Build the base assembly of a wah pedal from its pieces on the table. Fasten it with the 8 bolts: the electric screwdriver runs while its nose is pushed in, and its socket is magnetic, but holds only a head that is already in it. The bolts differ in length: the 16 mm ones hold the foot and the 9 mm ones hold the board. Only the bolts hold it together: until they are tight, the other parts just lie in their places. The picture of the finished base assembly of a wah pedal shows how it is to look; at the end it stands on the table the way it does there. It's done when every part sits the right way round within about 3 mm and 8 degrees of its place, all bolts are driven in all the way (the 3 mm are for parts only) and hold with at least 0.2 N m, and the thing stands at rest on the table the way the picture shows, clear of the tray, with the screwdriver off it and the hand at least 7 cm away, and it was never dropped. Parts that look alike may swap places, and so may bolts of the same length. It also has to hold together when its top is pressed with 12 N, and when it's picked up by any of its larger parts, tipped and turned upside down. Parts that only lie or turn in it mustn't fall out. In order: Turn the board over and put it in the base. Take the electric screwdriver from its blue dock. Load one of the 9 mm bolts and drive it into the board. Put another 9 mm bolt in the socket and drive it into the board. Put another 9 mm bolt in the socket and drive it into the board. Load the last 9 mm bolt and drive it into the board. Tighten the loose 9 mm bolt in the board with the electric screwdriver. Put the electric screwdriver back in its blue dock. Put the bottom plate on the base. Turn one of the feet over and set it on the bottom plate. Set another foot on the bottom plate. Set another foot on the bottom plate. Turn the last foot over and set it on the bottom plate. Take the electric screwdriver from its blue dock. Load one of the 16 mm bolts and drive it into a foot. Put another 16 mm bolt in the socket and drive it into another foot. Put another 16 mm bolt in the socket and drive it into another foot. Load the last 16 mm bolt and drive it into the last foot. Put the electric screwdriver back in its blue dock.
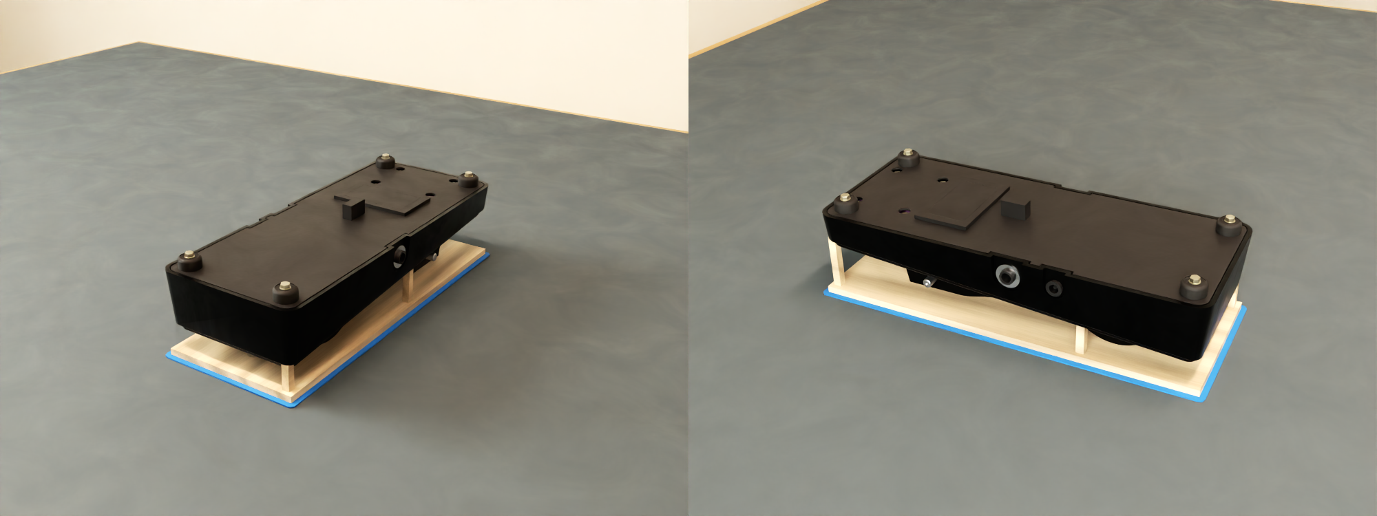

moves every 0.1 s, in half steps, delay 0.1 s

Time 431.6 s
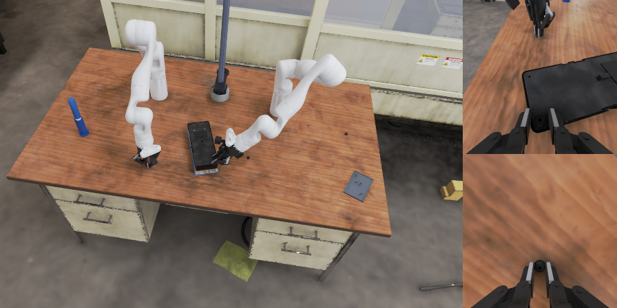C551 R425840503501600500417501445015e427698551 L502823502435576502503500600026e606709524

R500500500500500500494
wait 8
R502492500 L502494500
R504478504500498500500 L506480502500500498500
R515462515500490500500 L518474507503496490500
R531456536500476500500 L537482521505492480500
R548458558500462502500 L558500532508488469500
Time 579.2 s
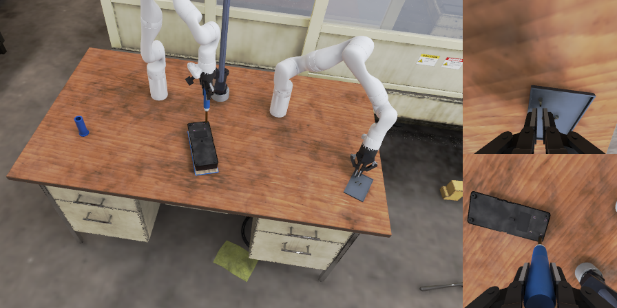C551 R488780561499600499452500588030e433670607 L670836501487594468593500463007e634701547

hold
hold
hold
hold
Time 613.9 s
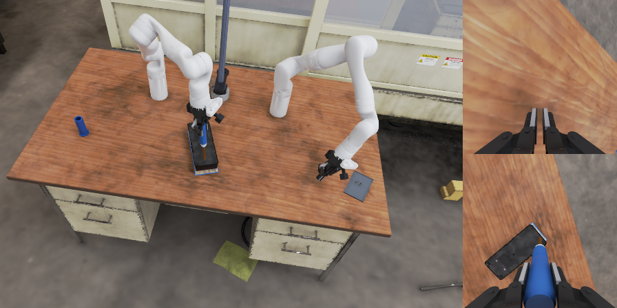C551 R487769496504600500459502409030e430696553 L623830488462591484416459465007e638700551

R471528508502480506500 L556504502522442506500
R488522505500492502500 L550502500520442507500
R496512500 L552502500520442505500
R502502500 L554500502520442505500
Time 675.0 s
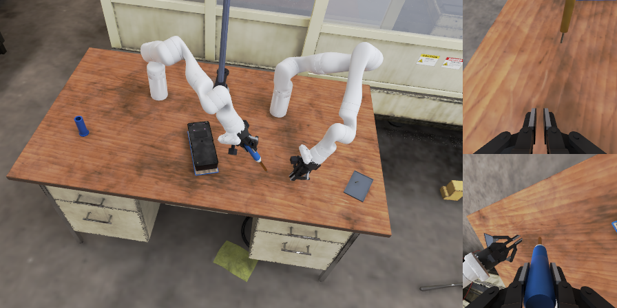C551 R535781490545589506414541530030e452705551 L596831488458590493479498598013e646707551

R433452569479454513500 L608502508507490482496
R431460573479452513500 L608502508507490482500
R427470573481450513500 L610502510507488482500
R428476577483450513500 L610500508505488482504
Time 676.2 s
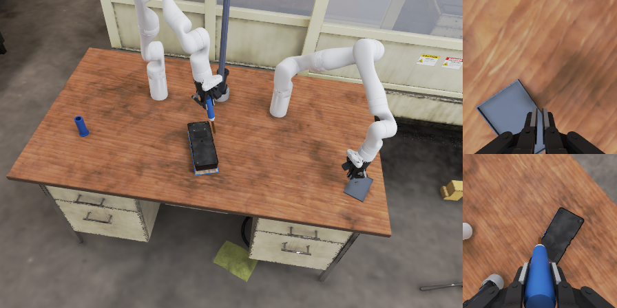C551 R491768534515599502430512430030e428673591 L661831493493600499456498590007e648706555

R428500575495452514500 L548528505501494490500
R429504569497456514500 L524528502
R438508558497462512500 L506520498
R455516543499470510500
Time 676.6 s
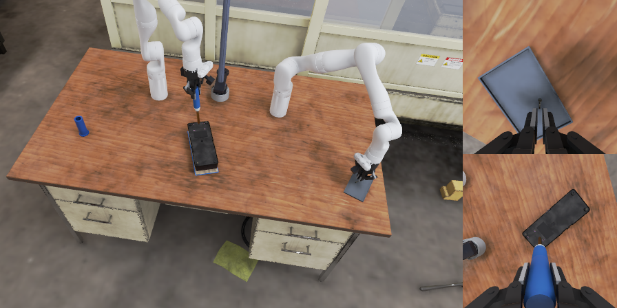C551 R476769549506600501457503410030e422669607 L671835494499600499452500588007e650709553

R474522528500480506500
R487522513
R496516504500498502500
R500508500 L500500500
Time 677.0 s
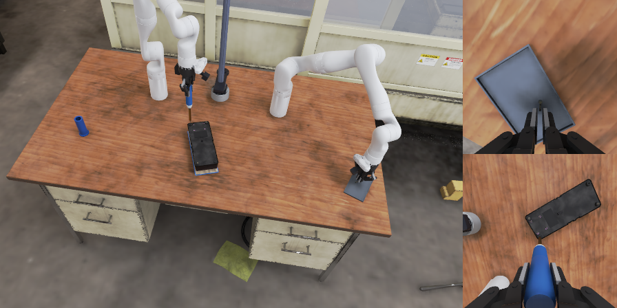C551 R469774556501600500471500404030e420668613 L671837494500600499452500588007e650710553

hold
hold
hold
hold
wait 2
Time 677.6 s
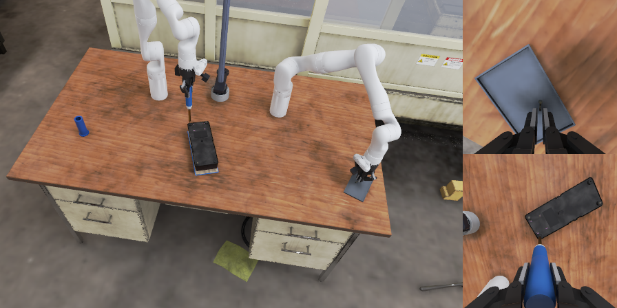C551 R469774556500600500471500404030e420668613 L671837494500600499452500588007e650710553

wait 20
R502500498
R502502496
R502504496
R500504500500500498500
hold
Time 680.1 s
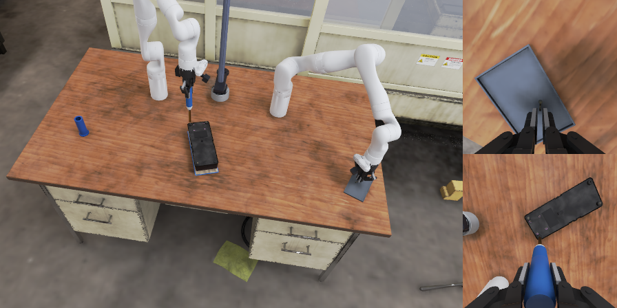C551 R469775555500600500472500404030e420668612 L671837494500600499452500588007e650710553

R498502500
hold
R500504500
hold
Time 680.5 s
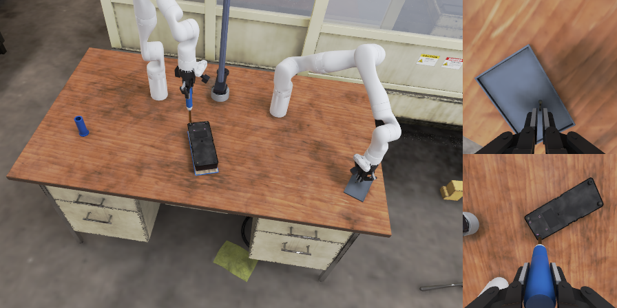C551 R469776556501600500471500404030e420668612 L672837494500600499452500588007e650710553

R500502500
R500502500
R500504500
hold
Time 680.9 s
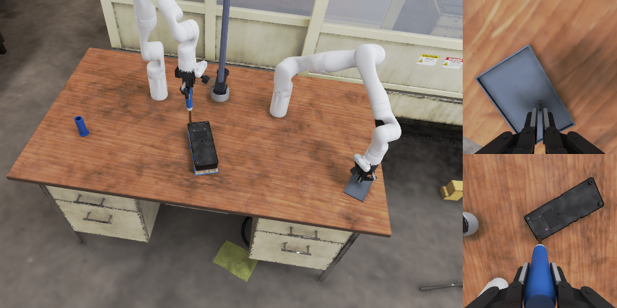C551 R469777555501600500471500404030e420668611 L671837494500600499452500588007e650710553

R502502500
R502502500
R502502500
R500504500
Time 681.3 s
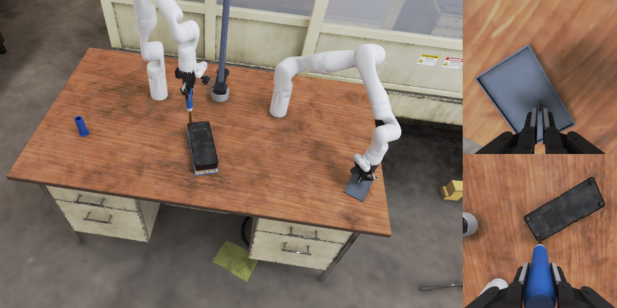C551 R469777555501600500472500404030e420668611 L671837494500600499452500588007e650710553

R498502500
R496502500
R494502500
R498500500
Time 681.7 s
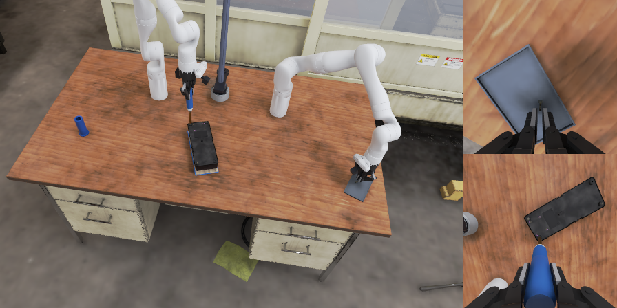C551 R469777555502600500472501404030e420668611 L671837494500600499452500588007e650710553

R502500502500500502500
R504500504
hold
hold
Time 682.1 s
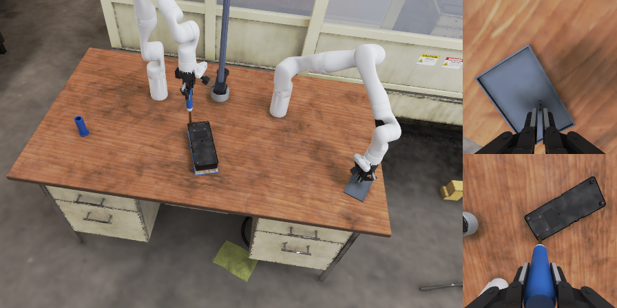C551 R469778556501600500472500404030e420668611 L671837494500600499452500588007e650710553

R498498496
R500498494
hold
R500500500
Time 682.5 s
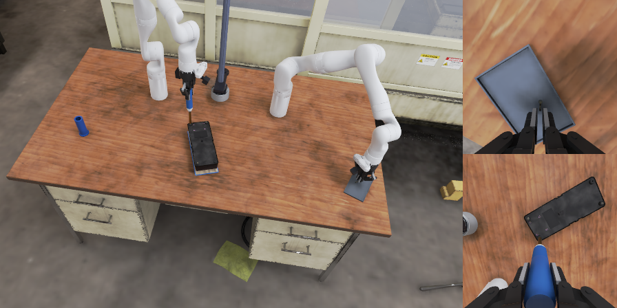C551 R469778555501600501472501404030e421669610 L671837494500600499452500588007e650710553

hold
R498500502
hold
hold
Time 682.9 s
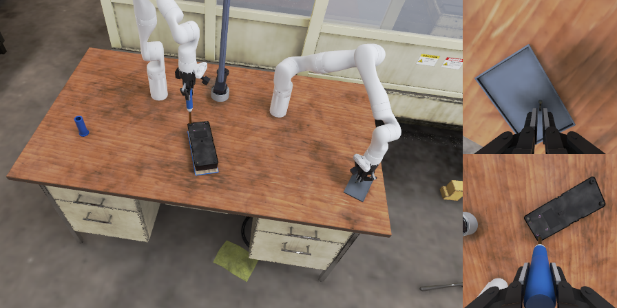C551 R469778555501600500472501404030e421668611 L671837494500600499452500588007e650710553

hold
hold
hold
hold
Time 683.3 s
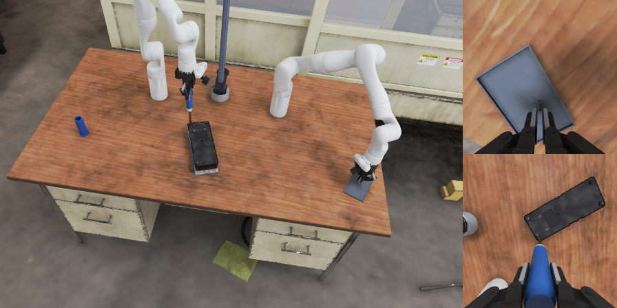C551 R469778555501600500472501404030e420668611 L671837494500600499452500588007e650710553

hold
hold
hold
hold
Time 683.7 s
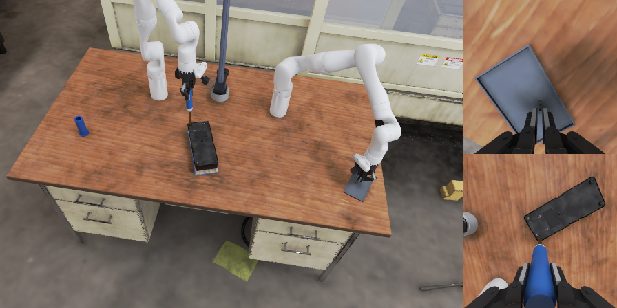C551 R469778555501600500472501404030e420668611 L671837494500600499452500588007e650710553

hold
hold
hold
hold
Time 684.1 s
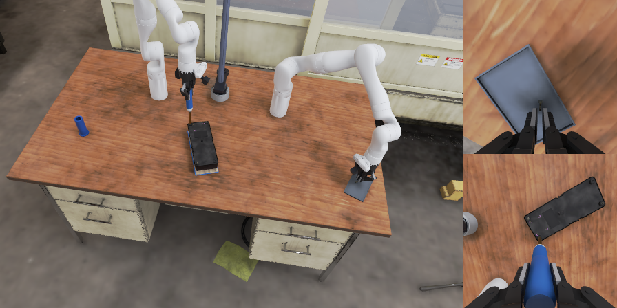C551 R469778555501600500472501404030e420668611 L672837494500600499452500588007e650710553

hold
hold
hold
hold
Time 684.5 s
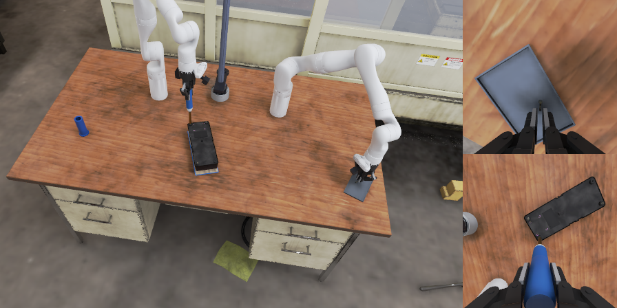C551 R469778555501600500472501404030e420668611 L671837494500600499452500588007e650710553

hold
hold
hold
hold
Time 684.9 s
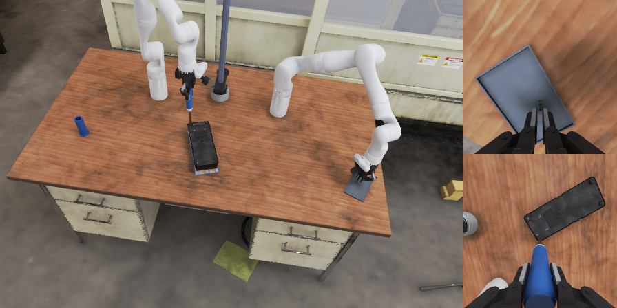C551 R469778555501600500472501404030e420668611 L671837494500600499452500588007e650710553

hold
hold
hold
hold
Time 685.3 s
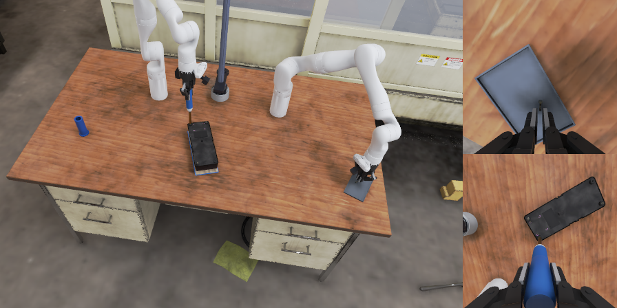C551 R469778555501600500472501404030e420668611 L671837494500600499452500588007e650710553

hold
hold
hold
hold
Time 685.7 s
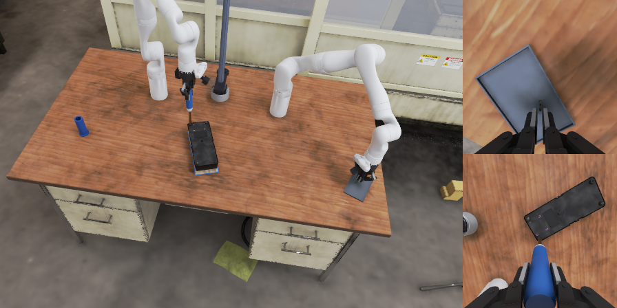C551 R469778555501600500472501404030e420668611 L672837494500600499452500588007e650710553

hold
hold
hold
hold
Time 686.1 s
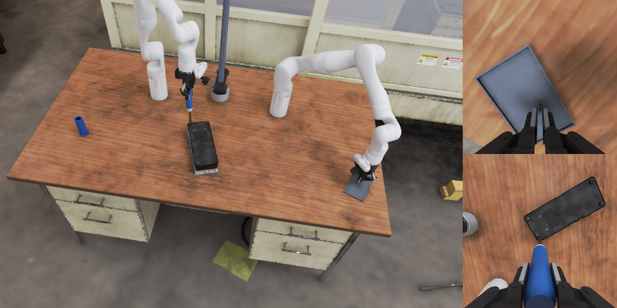C551 R469778555501600500472501404030e420668611 L671837494500600499452500588007e650710553

hold
R500500502
hold
R500500504
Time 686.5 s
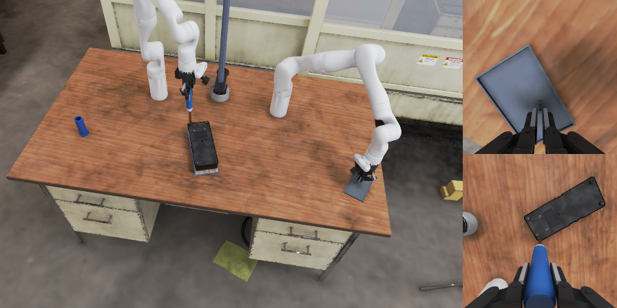C551 R469778556501600500472500404030e420668611 L671837494500600499452500588007e650710553

R500498504
R500498502
R502498498
R502500494
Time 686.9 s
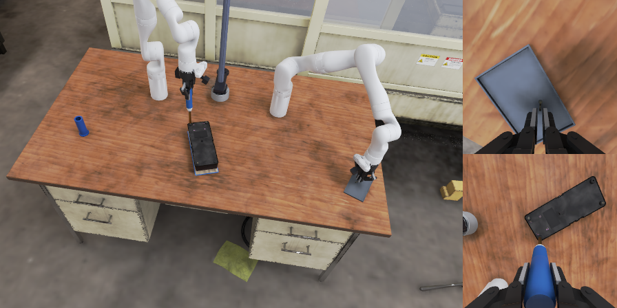C551 R469778556501600500472500404030e420668611 L671837494500600499452500588007e650710553

R502500496
hold
R498500502
R496500502
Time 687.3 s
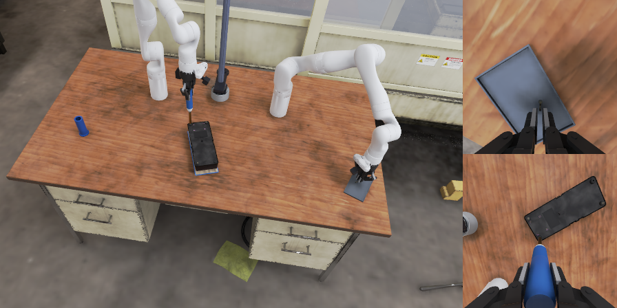C551 R469778556500600501472501404030e421669610 L671837494500600499452500588007e650710553

hold
hold
R502500500
R504500502
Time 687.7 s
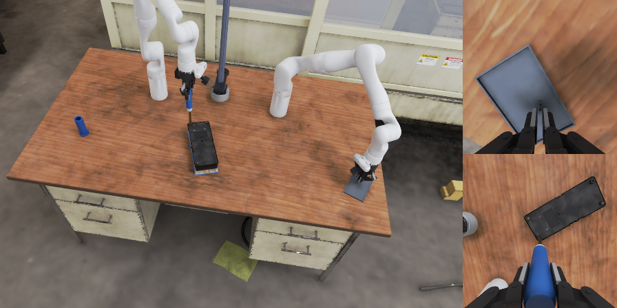C551 R469778556501600500472501404030e420668611 L671837494500600499452500588007e650710553

hold
hold
R498498500
hold
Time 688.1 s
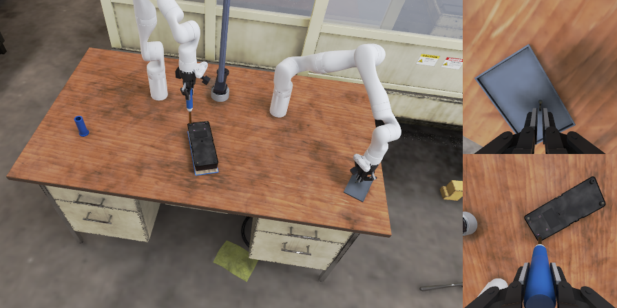C551 R469778556500600500472500404030e421668611 L671837494500600499452500588007e650710553

hold
hold
hold
hold
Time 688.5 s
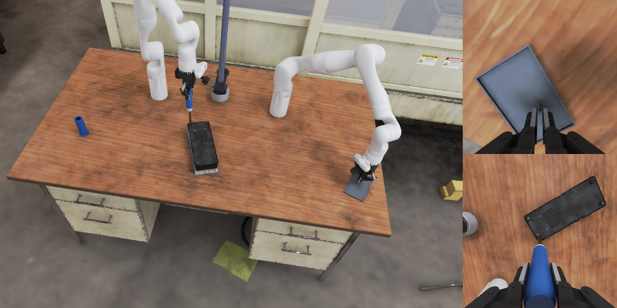C551 R469778556501600500472500404030e420668611 L671837494500600499452500588007e650710553

hold
hold
hold
hold
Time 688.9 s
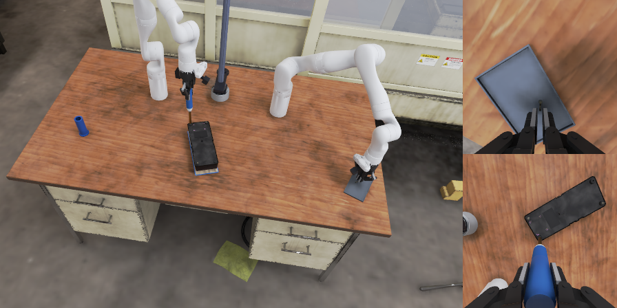C551 R469778556501600500472500404030e420668611 L671837494500600499452500588007e650710553

hold
hold
hold
hold
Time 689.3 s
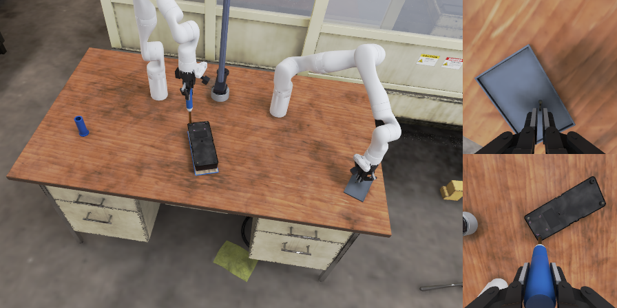C551 R469778556501600500472500404030e420668611 L671837494500600499452500588007e650710553

hold
hold
hold
hold
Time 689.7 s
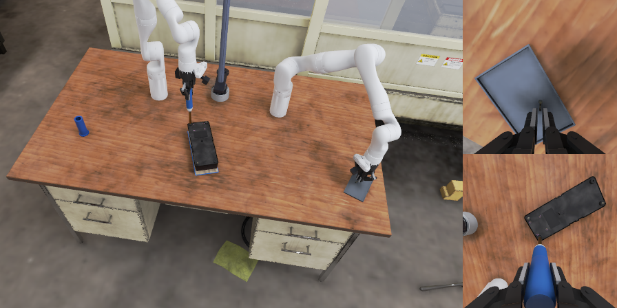C551 R469778556501600500472500404030e420668611 L671837494500600499452500588007e650710553

hold
hold
hold
hold
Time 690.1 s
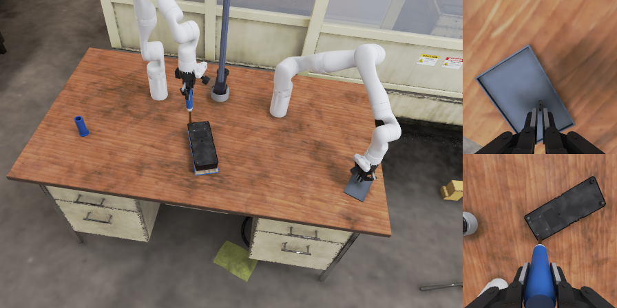C551 R469778556501600500472500404030e420668611 L671837494500600499452500588007e650710553

hold
hold
hold
hold
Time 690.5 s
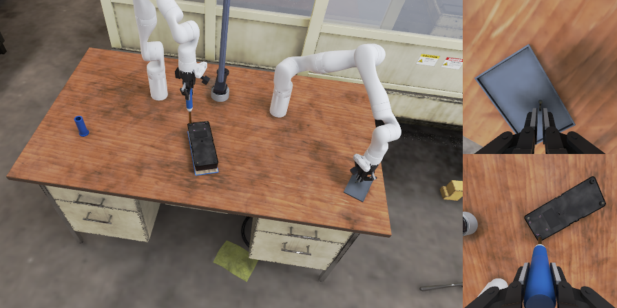C551 R469778556501600500472500404030e420668611 L671837494500600499452500588007e650710553

hold
hold
hold
hold
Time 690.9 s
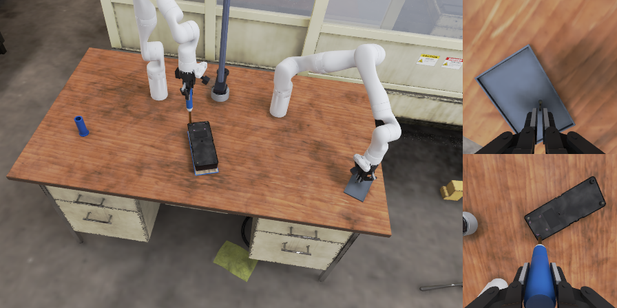C551 R469778556501600500472500404030e420668611 L671837494500600499452500588007e650710553

hold
hold
hold
hold
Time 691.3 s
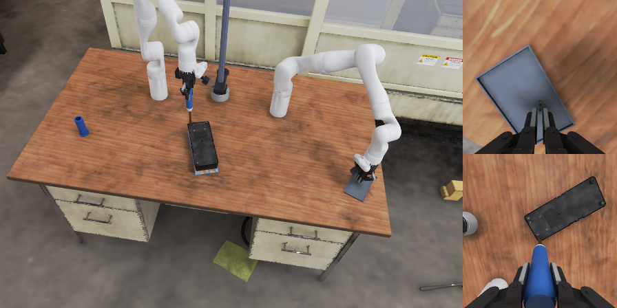C551 R469778556501600500472500404030e420668611 L671837494500600499452500588007e650710553

hold
R500500500
R500504500
R500508500
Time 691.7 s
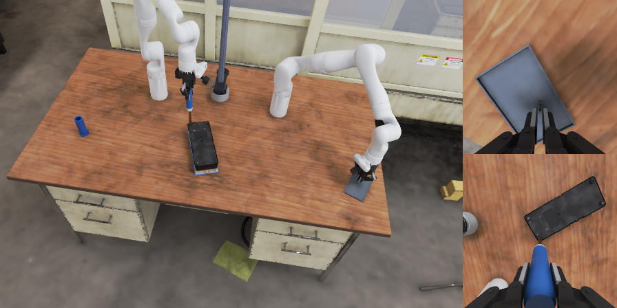C551 R469778556501600500472500404030e420668611 L671837494500600499452500588007e650710553

R500510500
hold
R500508500
hold
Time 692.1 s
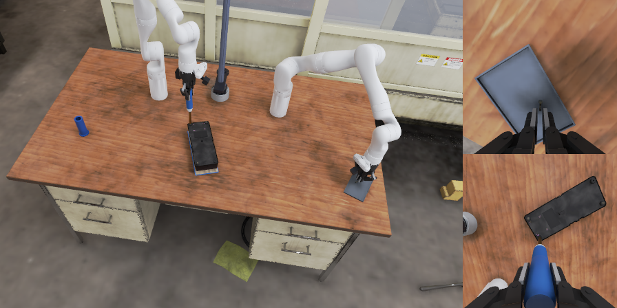C551 R469778556501600500472500404030e421668611 L671837494500600499452500588007e650710553

hold
hold
R500508500
hold
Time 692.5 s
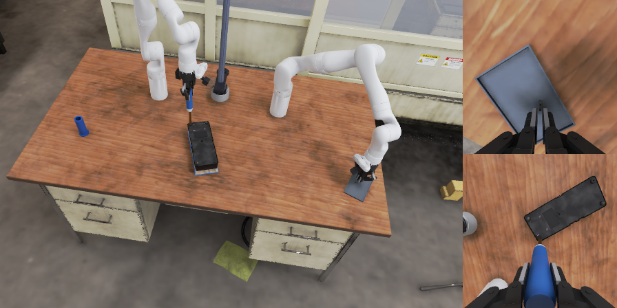C551 R469779556501600500472500404030e421668610 L671837494500600499452500588007e650710553

hold
R500508502
hold
hold
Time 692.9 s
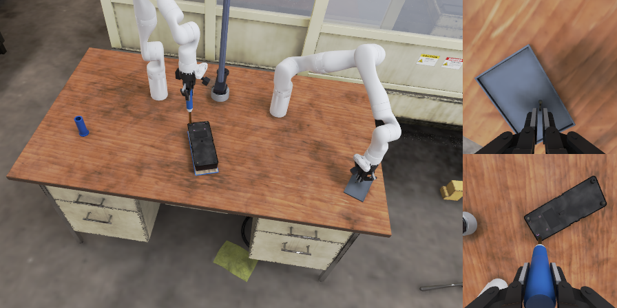C551 R469779556501600500472500404030e421668611 L671837494500600499452500588007e650710553

R500508500
hold
hold
hold
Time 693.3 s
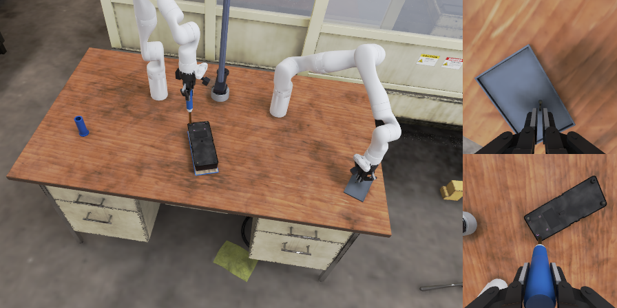C551 R469779556501600500472500404030e421669610 L671837494500600499452500588007e650710553

hold
R498508500
hold
hold
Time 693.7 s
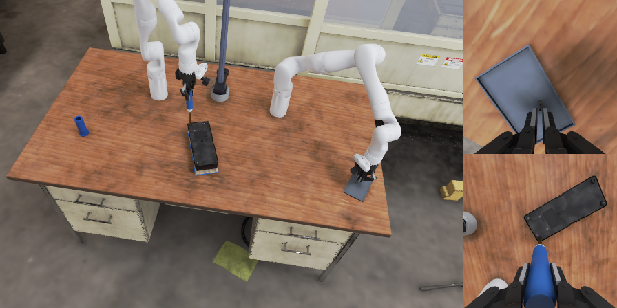C551 R469779556501600500472501404030e421669610 L671837494500600499452500588007e650710553

R500508502
hold
hold
R500508500
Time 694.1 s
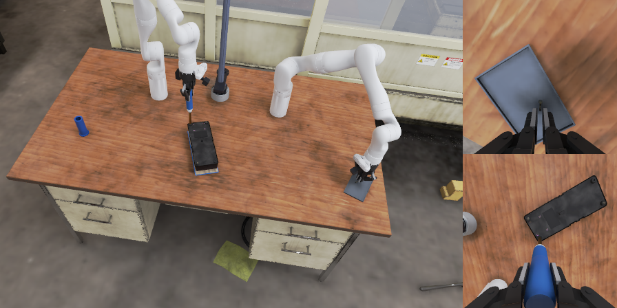C551 R469779556501600500472500404030e421669610 L671837494500600499452500588007e650710553

hold
hold
hold
hold
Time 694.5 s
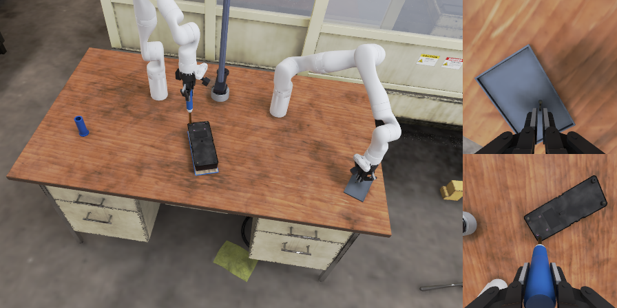C551 R469779556501600500472501404030e421669610 L671837494500600499452500588007e650710553

R498508502
hold
hold
R500508500
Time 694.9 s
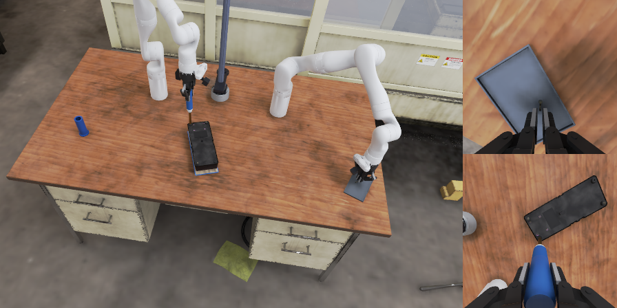C551 R469779556501600500472500404030e421669610 L671837494500600499452500588007e650710553

hold
hold
hold
R500508502
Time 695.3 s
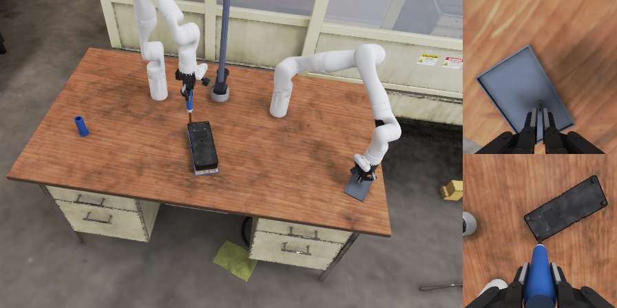C551 R469780556501600500472501404030e421669610 L671837494500600499452500588007e650710553

hold
hold
hold
R498508500
